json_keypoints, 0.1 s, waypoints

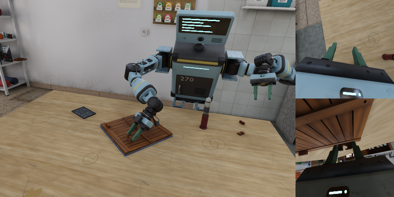R 700 -289 53, 52 -46 -72, 66 75 0, 43. L 492 339 282, 65 -1 -76, -38 -87 -32, 50. Base. Camera 1491 -34 646, -89 -20 -41, -24 97 4
{"right": {"points": [637.2, -233.1, 139.3, 679.3, -312.1, 53.4, 720.6, -265.0, 53.3]}, "left": {"points": [414.1, 339.4, 373.6, 478.4, 308.2, 271.0, 505.0, 369.2, 293.1]}, "base": [0.0, 0.0, 0.000]}

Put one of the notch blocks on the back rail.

{"right": {"points": [638.3, -232.7, 130.1, 684.3, -308.3, 44.7, 719.4, -268.0, 44.7]}, "left": {"points": [413.3, 340.1, 373.8, 477.7, 308.0, 271.5, 504.4, 369.1, 293.2]}}
